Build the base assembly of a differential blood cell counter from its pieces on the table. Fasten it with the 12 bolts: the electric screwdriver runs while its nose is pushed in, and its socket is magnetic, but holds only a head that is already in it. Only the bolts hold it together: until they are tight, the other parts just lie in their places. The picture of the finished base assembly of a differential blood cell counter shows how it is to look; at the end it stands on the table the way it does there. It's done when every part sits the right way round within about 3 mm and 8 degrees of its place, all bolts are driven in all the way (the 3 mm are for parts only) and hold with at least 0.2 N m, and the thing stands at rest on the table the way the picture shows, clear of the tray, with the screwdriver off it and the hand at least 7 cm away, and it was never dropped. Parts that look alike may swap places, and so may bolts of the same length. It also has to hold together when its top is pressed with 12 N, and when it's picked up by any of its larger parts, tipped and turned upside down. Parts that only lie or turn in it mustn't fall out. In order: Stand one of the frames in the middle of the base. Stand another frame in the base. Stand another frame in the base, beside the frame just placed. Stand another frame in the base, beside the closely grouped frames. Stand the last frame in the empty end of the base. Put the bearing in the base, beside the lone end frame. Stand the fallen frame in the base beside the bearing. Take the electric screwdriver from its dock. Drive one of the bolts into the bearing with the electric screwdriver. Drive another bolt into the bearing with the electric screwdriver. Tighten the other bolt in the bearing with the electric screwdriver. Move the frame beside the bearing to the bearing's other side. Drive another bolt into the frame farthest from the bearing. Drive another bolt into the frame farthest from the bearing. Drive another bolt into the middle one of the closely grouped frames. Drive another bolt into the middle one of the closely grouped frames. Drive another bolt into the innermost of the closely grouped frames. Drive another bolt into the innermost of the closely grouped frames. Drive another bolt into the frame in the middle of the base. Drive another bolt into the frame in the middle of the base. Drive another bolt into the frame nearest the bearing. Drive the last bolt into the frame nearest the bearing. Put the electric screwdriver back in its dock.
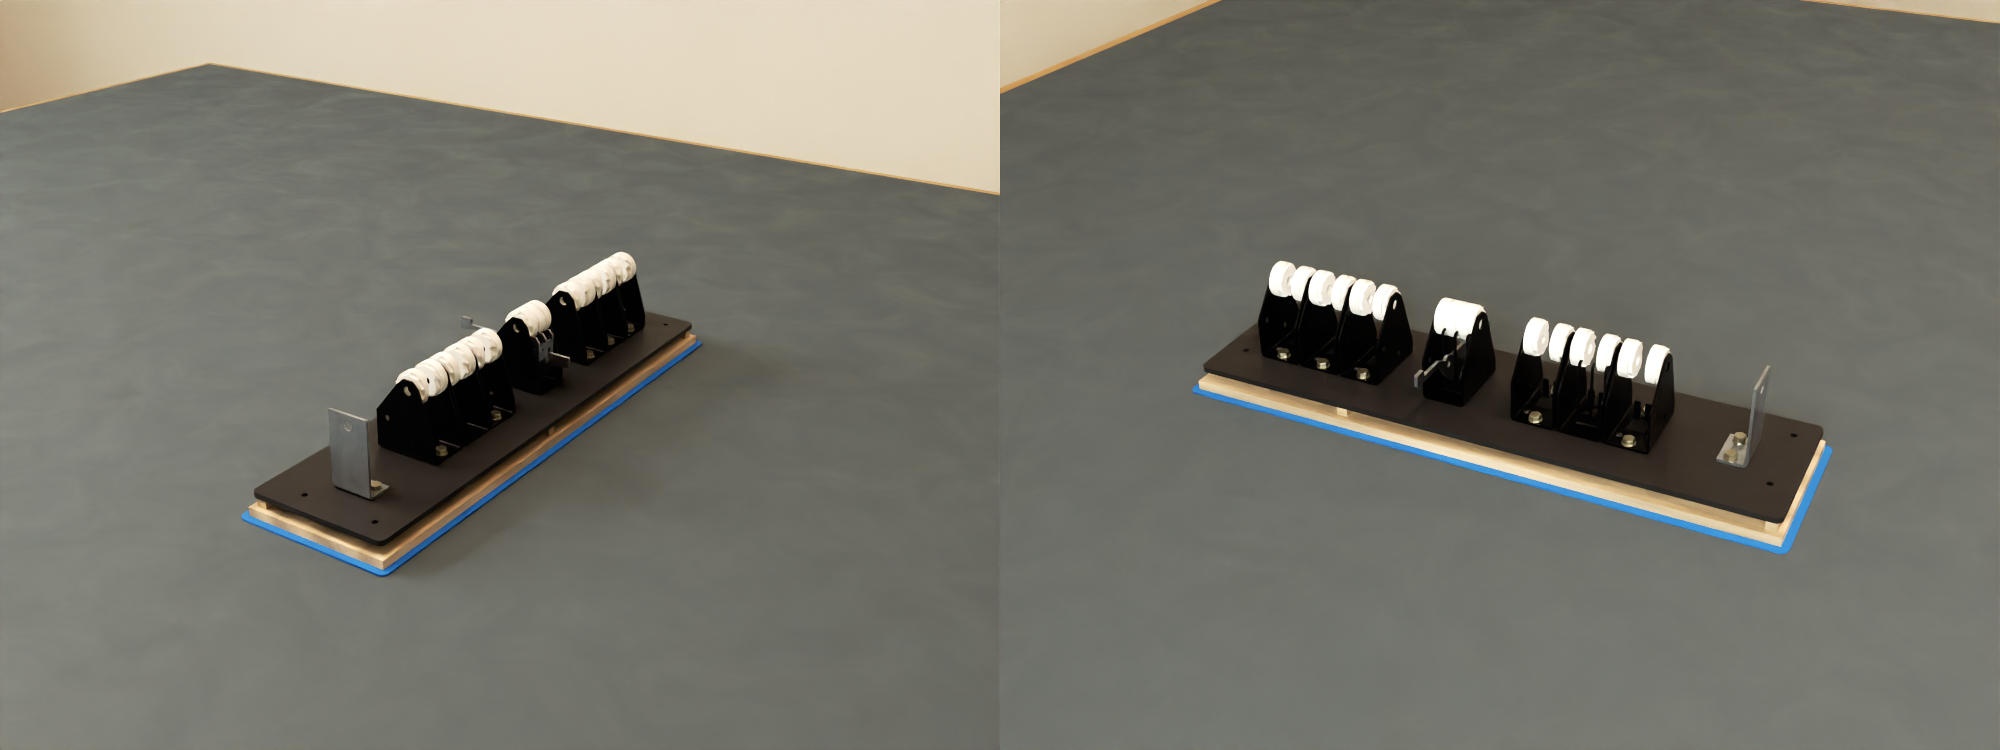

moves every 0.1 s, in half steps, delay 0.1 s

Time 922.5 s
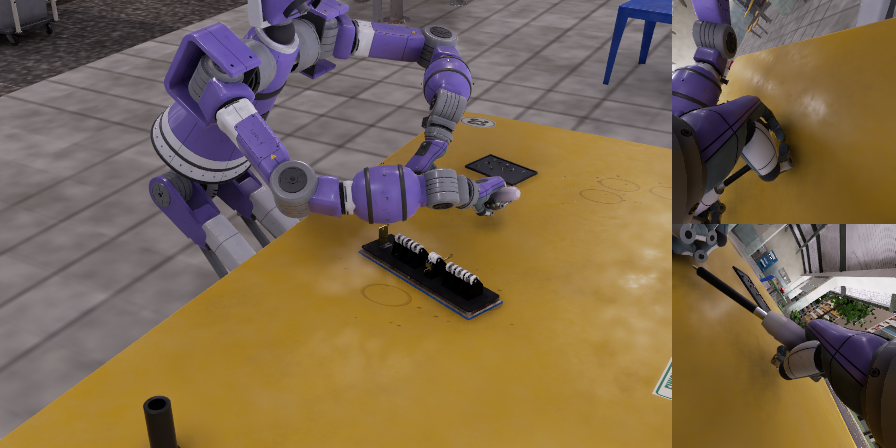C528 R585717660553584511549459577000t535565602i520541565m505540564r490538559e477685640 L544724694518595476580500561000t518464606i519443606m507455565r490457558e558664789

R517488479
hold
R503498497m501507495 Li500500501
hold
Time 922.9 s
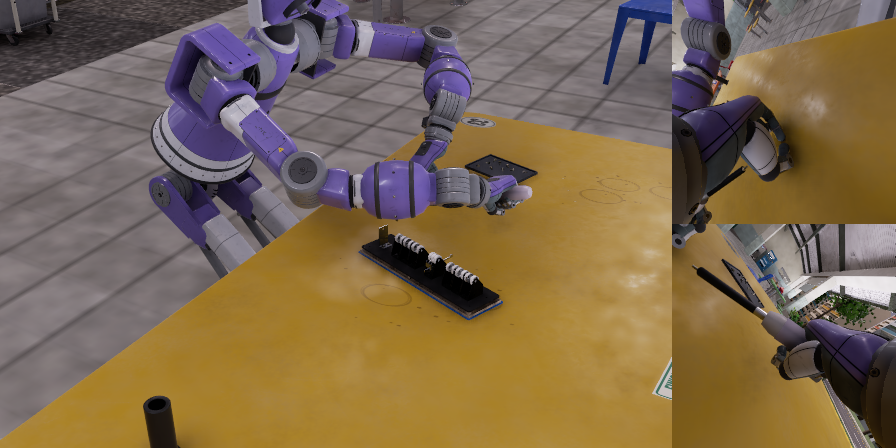C528 R587715657553584511549459577000t535565602i520540564m505540564r490537558e479683641 L544724694518595476580500561000t518464606i519443607m507455565r490457558e558664789

R500498500
Rr500504497
Ri501507494
Rm499507495
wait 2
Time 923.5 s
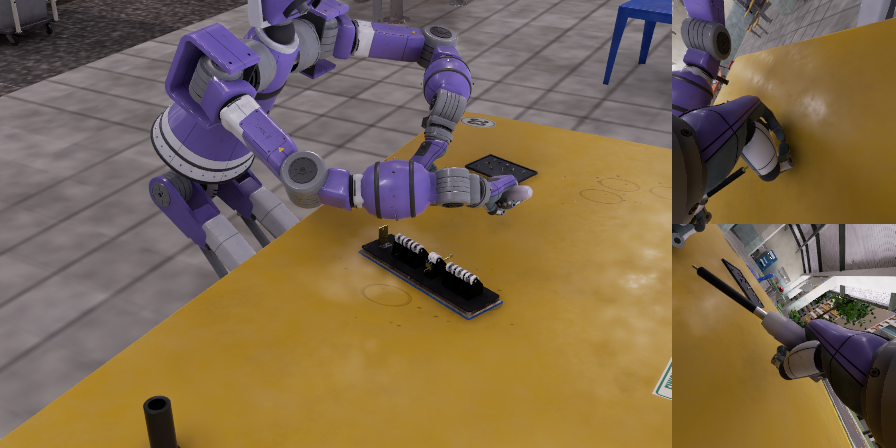C528 R587715657553584511549459577000t535565602i521541565m505540564r490538558e479683641 L544724694518595476580500561000t518464606i519443607m507455565r490457558e558664789

hold
hold
Li499500501
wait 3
Li500499500
hold
Rm500508495r500504497
hold
hold
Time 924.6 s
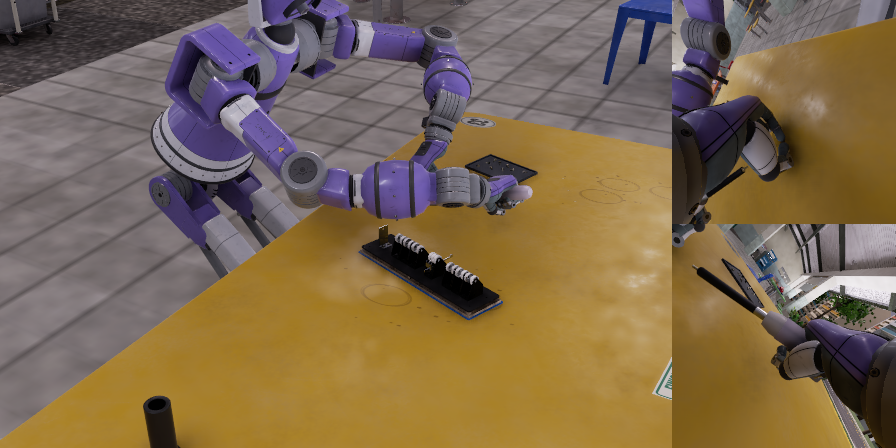C528 R587715657553584511549459577000t535565602i521541565m505540564r490538558e479683641 L544724694518595476580500561000t518463605i519443606m507455565r490457558e558664789

hold
hold
hold
hold
Ri500507493
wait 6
Li501500501
hold
hold
L499504502
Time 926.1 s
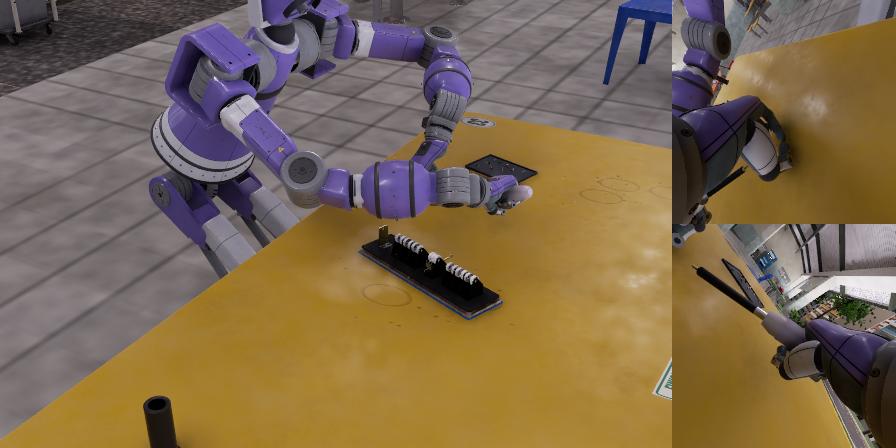C528 R587715657553584511549459577000t535565602i520541565m505540564r490538559e479683641 L544724693518595476579500561000t518463606i520443607m507455565r490457558e558664789

L499504502
Rr499503497 L499504502500500500500
Rm500507495
Ri501506493
Li499500501
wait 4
